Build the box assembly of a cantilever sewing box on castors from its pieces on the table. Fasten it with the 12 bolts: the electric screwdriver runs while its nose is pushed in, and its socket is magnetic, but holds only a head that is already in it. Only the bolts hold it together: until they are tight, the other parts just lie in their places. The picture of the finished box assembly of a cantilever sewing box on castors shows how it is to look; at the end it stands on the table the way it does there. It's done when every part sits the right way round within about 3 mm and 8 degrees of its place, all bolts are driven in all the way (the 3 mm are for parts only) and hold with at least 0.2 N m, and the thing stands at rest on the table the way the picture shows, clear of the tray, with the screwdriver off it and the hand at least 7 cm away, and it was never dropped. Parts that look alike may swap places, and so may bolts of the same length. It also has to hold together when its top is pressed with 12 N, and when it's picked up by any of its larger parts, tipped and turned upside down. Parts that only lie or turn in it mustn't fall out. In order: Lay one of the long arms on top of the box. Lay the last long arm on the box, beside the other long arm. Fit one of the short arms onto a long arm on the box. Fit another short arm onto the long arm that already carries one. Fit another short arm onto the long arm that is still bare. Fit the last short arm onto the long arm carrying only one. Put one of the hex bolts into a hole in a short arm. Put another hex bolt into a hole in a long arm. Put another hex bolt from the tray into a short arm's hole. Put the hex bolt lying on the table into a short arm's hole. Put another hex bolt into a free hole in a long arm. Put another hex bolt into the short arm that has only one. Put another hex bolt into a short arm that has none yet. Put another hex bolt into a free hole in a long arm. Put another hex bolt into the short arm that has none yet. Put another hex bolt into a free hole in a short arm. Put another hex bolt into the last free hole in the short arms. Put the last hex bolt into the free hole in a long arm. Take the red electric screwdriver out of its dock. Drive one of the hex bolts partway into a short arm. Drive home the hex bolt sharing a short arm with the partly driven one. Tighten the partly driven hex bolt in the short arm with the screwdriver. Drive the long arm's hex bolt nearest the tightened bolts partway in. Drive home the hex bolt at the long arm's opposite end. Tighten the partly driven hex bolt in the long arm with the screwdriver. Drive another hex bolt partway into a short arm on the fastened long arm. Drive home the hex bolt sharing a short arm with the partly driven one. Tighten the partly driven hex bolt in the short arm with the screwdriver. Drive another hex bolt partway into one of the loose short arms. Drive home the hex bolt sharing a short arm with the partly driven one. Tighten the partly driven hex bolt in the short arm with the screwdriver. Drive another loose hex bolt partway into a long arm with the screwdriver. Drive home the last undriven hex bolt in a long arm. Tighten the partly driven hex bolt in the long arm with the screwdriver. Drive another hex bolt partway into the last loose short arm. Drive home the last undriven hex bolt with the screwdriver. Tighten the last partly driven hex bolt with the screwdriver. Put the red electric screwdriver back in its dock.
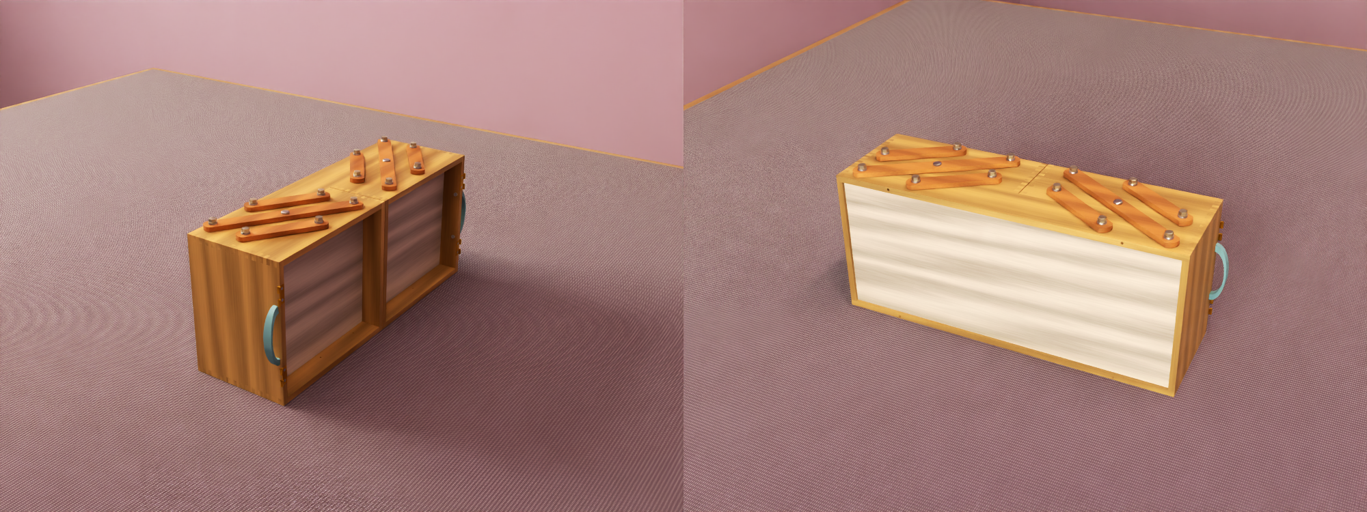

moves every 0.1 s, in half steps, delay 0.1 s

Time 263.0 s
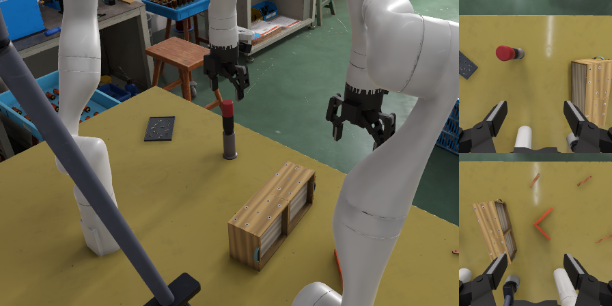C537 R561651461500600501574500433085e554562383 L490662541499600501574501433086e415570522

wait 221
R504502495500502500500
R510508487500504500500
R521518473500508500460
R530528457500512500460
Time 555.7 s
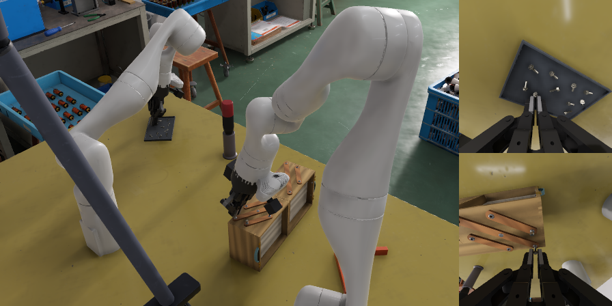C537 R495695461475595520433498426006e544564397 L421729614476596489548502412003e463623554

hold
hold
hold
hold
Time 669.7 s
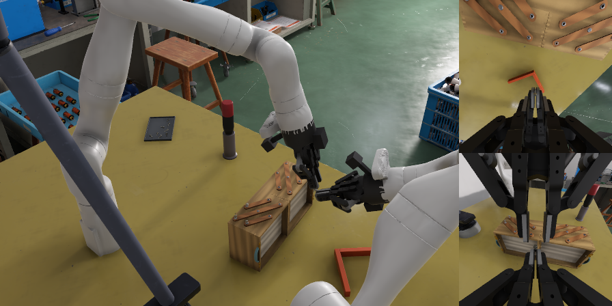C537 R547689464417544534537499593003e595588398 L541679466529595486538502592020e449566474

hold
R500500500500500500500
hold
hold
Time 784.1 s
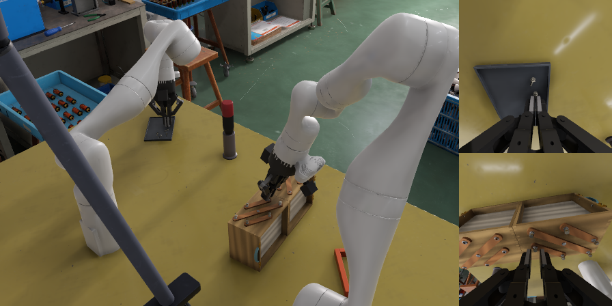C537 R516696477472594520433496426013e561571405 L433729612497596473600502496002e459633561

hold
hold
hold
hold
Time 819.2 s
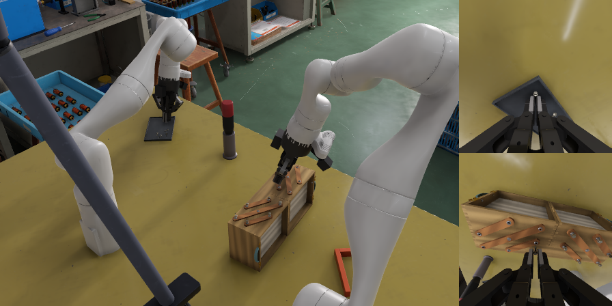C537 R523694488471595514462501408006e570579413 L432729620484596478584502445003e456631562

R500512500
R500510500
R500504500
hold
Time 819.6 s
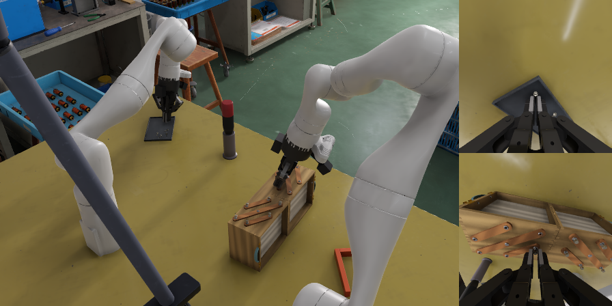C537 R523696488471595514462501408006e570580414 L432729620484596478584502445003e456631562

hold
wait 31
R500498500499500502500
hold
hold
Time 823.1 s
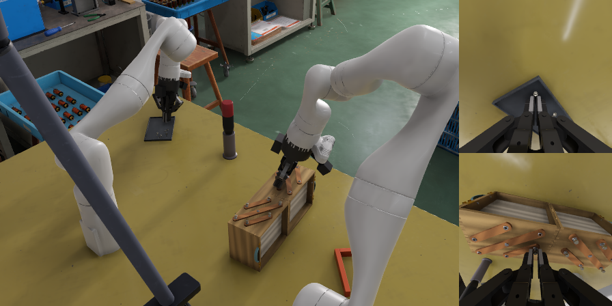C537 R523696488470595513462501408006e571580414 L432729620484596478584502445003e456631562

hold
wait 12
R500500500500500500507
hold
hold
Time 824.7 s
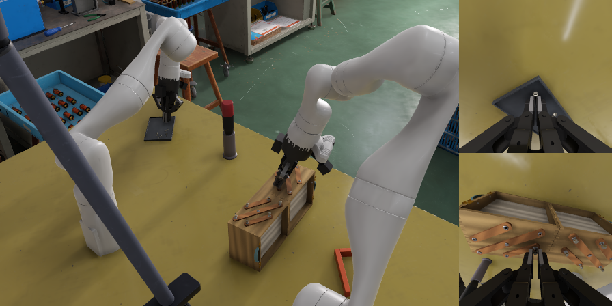C537 R523696488470594513462501408007e571580414 L432729620484596478584502445003e456631562

hold
hold
hold
hold
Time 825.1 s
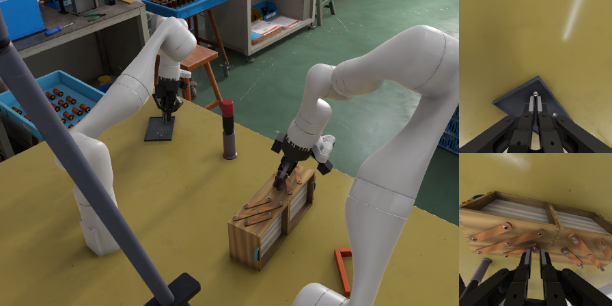C537 R523696488470594513462501408013e571580414 L432729620484596478584502445003e456631562

hold
hold
hold
hold
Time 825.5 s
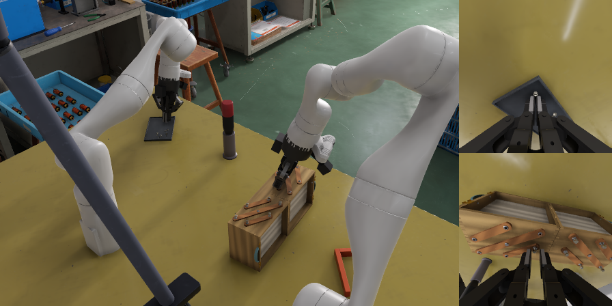C537 R523696488470594513462501408013e571580414 L432729620484596478584502445003e456631562

hold
hold
hold
hold
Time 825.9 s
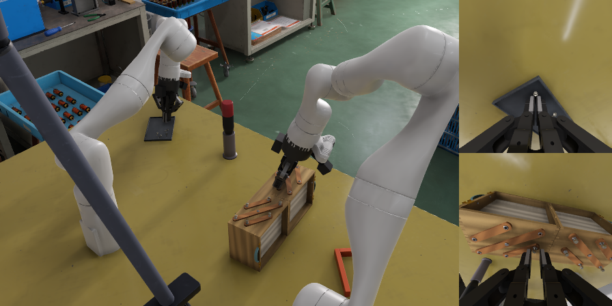C537 R523696488470594513462501408013e571580414 L432729620484596478584502445003e456631562

hold
hold
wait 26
R500498500 L500494500
R500492500 L498486499
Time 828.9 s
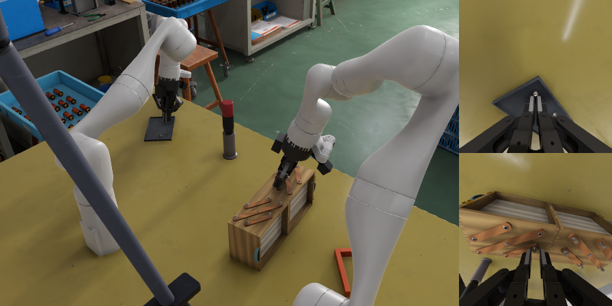C537 R523696488470594513462501408013e571580414 L432729620484596478584502445003e456631562

R501478506 L504468495501504498500
R501464516 L510452490499506494500
R500448533 L523434477497510488500e501450478
R499436547 L528424463495514481500
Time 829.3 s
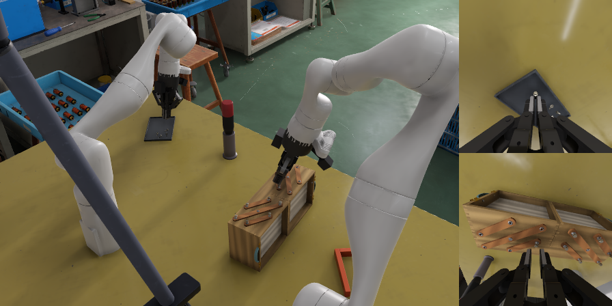C537 R524692489470594513462501408013e570579413 L433724618485597479582500443003e456626560

R498434562 L538418454494520475500
R495444569498500499507 L544418446493522472500
R492466560 L548420441495522471500
R490486543 L548418441495522471500
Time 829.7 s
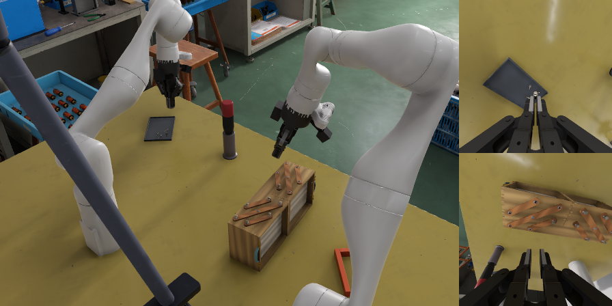C537 R523679501470595513461501408013e567581418 L440707609498597476573485433003e455611553

R492504527 L548414441495524471500
R493510512 L546412440496524469500
R496508505 L546414440497522468500
L545424438499522469500
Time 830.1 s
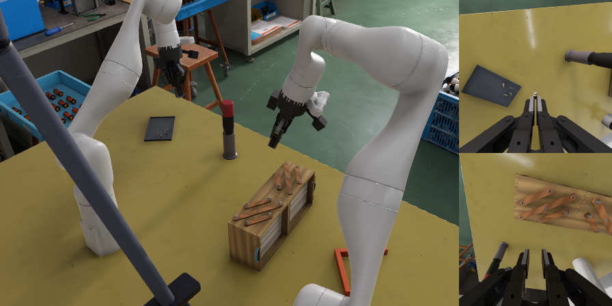C537 R522678507470595513462500408020e565584423 L450690597515595473556469423003e450595543

L549440436499522469500
L552454432501522468500
L556474427503520470500e489456449
L558484424505518471500
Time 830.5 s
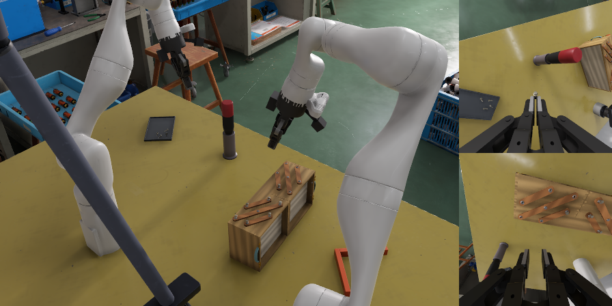C537 R522679507470595513462501408020e565584423 L460677583531590470534459415003e445584533

L561494421505518471500
L563494420506518469500
L567498415507518468500
L567498415510518467500
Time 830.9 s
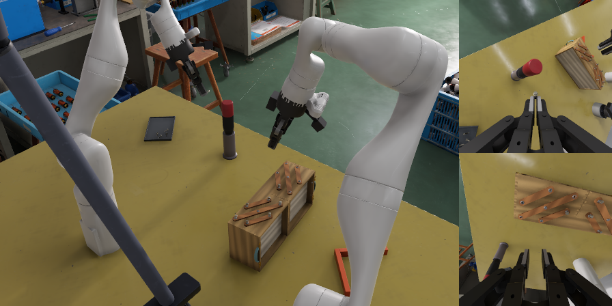C537 R522679507470595513462501408020e565584423 L473675567546583468513458410003e442575522

L566500414510516467500
L566500414510516467500
L564508413511516468500
L563514415514514468500
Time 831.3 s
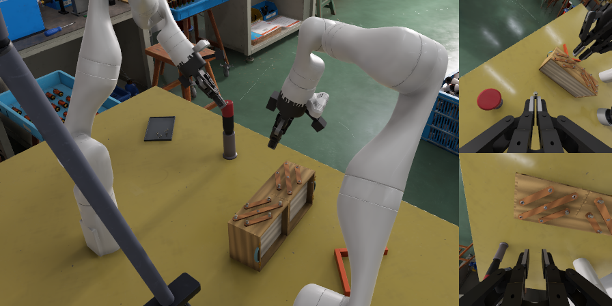C537 R522679507470595513462501408020e566584423 L488675549560573466492463407003e438570513

L559522419513512470500e482492491
L552526429513510473500e474496511
L546528440514508475500e475502523
L541526446513506477500e481506528
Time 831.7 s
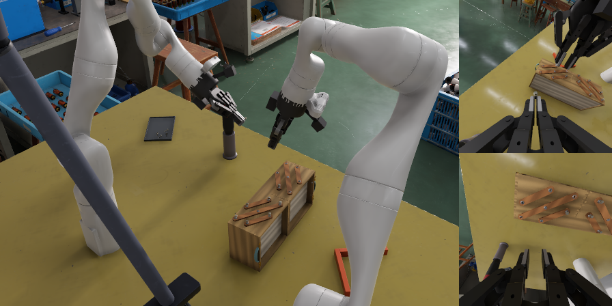C537 R522679507470595513462501408020e565584423 L500679532571562466476476406003e435568511

L539524449511506478500e487510533
L536522452510504480500e491516538
L535522454509504482500e497520543
L533520457509504482500
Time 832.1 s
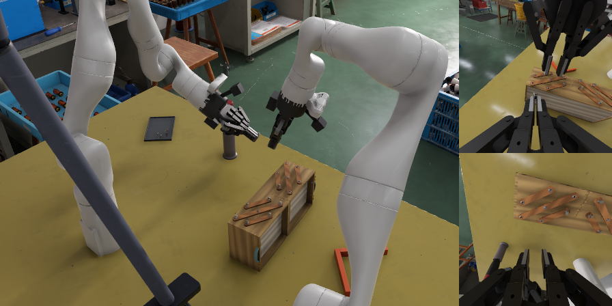C537 R522679507470595513461501408020e565584423 L509684520578553467468488406003e432570518

L530520460509504482500
L525516467508504486500
L520512477504502491500
L510506490
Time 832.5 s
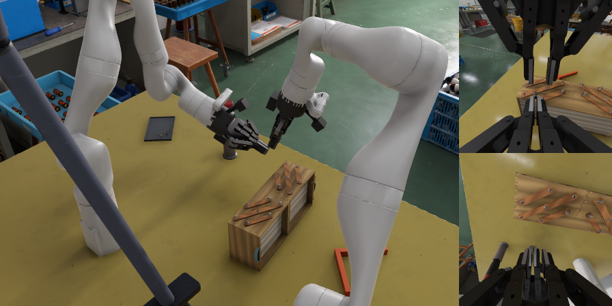C537 R522679507471595513462501408020e565584423 L515688511583545467464498407003e436575525

hold
hold
hold
hold
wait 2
